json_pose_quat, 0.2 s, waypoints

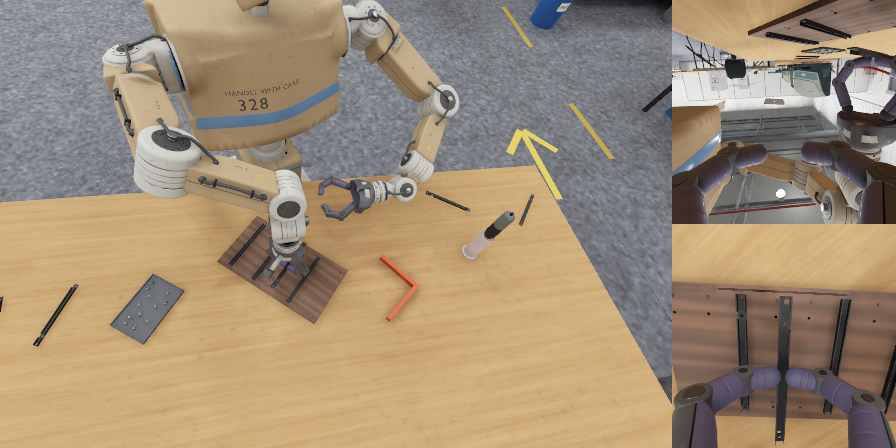R 435 -129 810, 0 0 -100, -86 -51 1, 3, tips 0 -11 130, 0 9 131. L 333 12 895, -26 -97 0, 97 -26 0, 28, tips 0 22 130, 0 -22 130. Base. Camera 740 -267 1637, -38 33 -86, 48 87 12
{"right": {"position": [0.435, -0.129, 0.810], "rotation": [0.003, 0.869, -0.496, -0.001], "gripper": 0.003, "thumb": [0.000, -0.011, 0.130], "index": [0.000, 0.009, 0.131]}, "left": {"position": [0.333, 0.012, 0.895], "rotation": [0.431, 0.561, 0.430, -0.562], "gripper": 0.028, "thumb": [0.000, 0.022, 0.130], "index": [0.000, -0.022, 0.130]}, "base": [0.000, 0.000, 0.000]}

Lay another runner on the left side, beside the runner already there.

{"right": {"position": [0.441, -0.119, 0.793], "rotation": [0.000, 0.868, -0.496, 0.003], "gripper": 0.000, "thumb": [0.000, -0.003, 0.126], "index": [0.000, -0.003, 0.123]}, "left": {"rotation": [0.430, 0.561, 0.430, -0.561]}}
